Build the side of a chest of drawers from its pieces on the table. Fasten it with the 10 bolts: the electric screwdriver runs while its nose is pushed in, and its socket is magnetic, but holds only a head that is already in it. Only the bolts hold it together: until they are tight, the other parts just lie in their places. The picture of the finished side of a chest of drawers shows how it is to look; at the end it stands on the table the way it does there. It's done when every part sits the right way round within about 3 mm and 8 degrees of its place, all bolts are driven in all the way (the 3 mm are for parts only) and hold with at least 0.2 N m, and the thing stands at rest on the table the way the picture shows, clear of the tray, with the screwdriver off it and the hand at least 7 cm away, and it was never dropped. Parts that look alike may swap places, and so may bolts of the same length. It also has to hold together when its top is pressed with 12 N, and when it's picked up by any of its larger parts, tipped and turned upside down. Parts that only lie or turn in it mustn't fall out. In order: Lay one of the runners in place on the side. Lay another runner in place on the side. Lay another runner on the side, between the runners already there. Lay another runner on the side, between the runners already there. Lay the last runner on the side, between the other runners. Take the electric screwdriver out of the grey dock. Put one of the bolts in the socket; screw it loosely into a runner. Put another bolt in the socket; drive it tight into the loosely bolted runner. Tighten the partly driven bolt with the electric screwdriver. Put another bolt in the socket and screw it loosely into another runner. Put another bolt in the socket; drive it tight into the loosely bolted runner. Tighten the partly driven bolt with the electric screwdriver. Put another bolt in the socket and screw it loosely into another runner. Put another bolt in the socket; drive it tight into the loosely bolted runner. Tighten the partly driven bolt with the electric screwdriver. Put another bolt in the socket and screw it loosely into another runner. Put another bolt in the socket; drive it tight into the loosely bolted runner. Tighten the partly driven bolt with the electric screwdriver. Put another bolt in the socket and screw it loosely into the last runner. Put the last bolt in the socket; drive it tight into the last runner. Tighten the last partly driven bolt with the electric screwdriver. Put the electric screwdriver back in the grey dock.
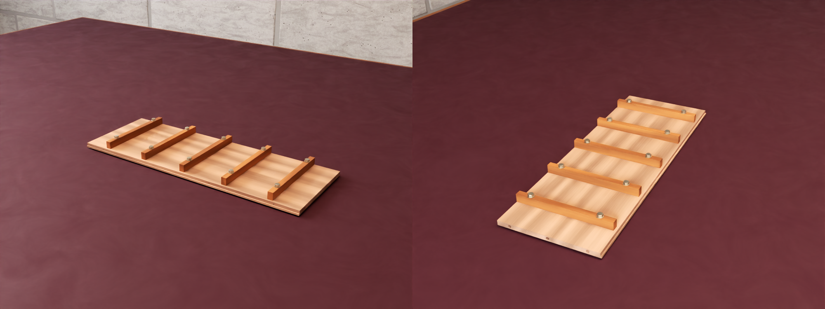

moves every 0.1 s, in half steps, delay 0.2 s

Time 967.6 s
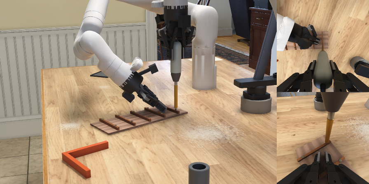C515 R514606585575567503505500400010e467502642 L525561582500600500584500555036e563443525

L502502499
hold
hold
hold
hold
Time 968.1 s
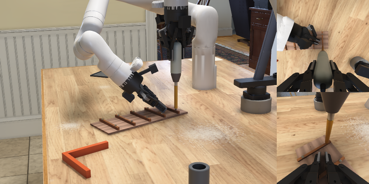C515 R514606585575567503505500400010e467502642 L525561582500600500584500555036e563443525

hold
hold
hold
hold
hold
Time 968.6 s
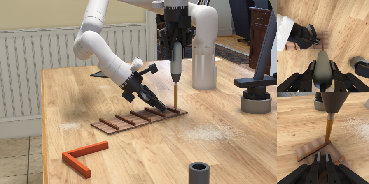C515 R514606585575567503505500400010e467502642 L525561582500600500584500555036e563443525

hold
hold
hold
hold
hold
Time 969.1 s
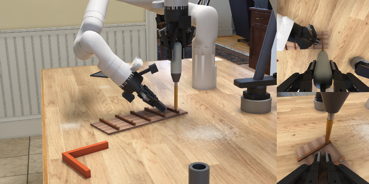C515 R514606585575567503505500400010e467502642 L525561582500600500584500555036e563443525

hold
hold
hold
hold
hold
